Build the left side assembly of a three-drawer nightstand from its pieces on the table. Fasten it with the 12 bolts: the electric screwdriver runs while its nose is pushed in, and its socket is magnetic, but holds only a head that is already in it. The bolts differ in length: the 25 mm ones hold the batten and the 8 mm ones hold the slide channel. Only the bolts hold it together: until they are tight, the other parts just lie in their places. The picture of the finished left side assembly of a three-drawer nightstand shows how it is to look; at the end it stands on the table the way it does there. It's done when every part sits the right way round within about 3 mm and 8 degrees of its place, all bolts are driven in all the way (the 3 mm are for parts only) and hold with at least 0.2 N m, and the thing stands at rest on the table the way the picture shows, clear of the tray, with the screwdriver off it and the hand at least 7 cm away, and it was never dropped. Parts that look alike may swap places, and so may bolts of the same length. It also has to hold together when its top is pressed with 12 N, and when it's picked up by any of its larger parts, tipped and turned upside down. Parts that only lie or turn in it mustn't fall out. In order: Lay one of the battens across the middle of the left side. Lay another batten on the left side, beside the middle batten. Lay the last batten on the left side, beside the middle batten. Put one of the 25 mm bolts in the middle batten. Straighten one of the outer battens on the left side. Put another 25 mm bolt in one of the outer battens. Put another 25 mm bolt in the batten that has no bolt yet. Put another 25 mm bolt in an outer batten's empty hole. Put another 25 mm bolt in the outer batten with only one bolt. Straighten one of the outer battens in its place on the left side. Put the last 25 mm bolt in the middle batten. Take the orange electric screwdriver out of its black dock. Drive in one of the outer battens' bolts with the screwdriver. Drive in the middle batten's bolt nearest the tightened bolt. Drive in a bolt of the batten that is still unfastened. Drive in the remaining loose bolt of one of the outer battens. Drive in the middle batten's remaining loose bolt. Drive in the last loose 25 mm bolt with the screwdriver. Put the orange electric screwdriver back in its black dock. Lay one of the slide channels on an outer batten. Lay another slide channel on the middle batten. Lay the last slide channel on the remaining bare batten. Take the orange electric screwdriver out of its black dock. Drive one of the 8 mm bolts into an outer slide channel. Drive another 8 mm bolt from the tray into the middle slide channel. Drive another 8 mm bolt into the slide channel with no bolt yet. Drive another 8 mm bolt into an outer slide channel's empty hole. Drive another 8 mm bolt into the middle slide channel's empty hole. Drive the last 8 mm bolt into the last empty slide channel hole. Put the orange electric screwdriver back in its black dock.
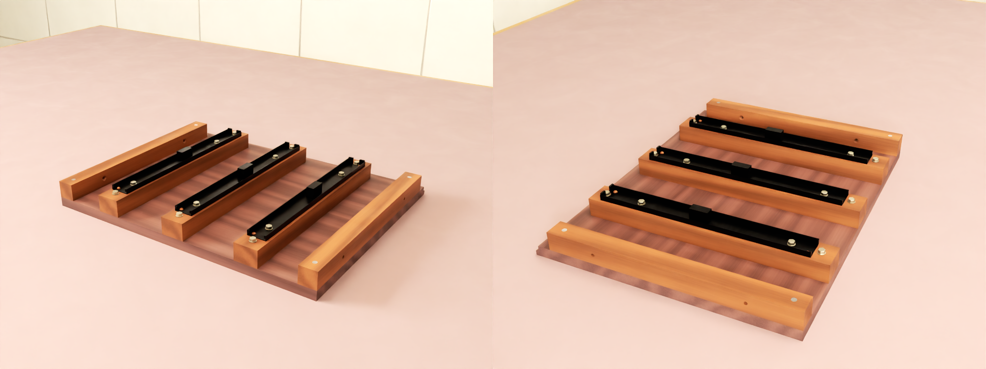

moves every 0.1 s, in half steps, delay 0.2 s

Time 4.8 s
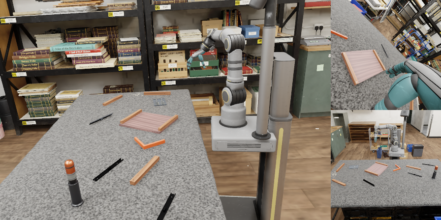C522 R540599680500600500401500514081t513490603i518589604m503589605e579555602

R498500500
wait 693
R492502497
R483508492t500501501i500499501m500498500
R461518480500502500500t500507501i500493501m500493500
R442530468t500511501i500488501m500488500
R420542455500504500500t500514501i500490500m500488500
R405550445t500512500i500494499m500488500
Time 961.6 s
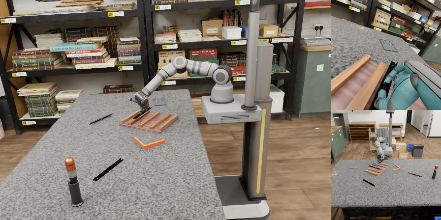C522 R449673684468591526552495585007t515525590i515551592m505538553e514593674

hold
hold
Rt501504498
hold
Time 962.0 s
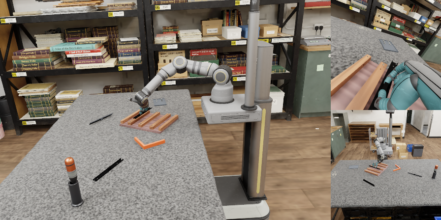C522 R449673684468591526552495585007t515525590i515551592m505538553e514593674

hold
hold
hold
hold
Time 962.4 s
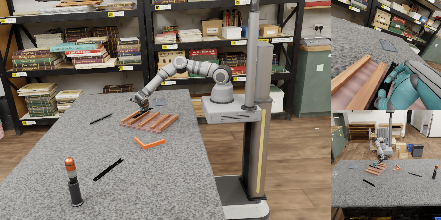C522 R449673684468591526552495585007t515525590i515551592m505538553e514593674

hold
R498500502
R494500503
R489504505
R481506508t500504498
R475512509500498500500
R469516510
R471516509
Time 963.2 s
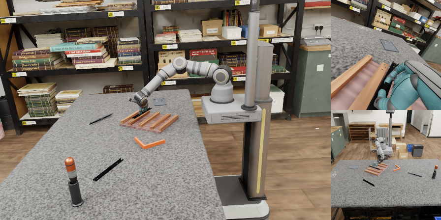C522 R448674685468591526552494585007t515525590i515551592m505538553e514594674

R477514511t500504499
R485510508
R491508505
hold
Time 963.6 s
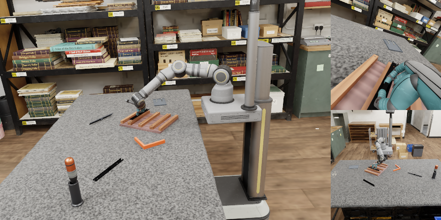C522 R443676686468591525552494585007t515525590i515551592m505538553e512599671

hold
hold
hold
hold
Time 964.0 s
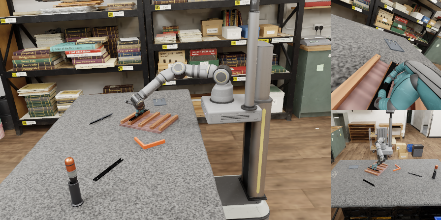C522 R442678687468591525552494586007t515525590i515551592m505538553e512601671

Rt500503498
hold
R500500500498500500500
hold
Rt500504498
hold
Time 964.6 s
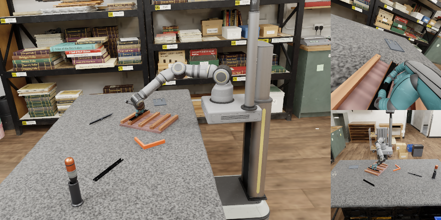C522 R442678687468591525552495586007t515525590i515551592m505538553e512601671

hold
hold
hold
Rm500500499
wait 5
R502500500500498500500
R502502500
R502504500498498502500
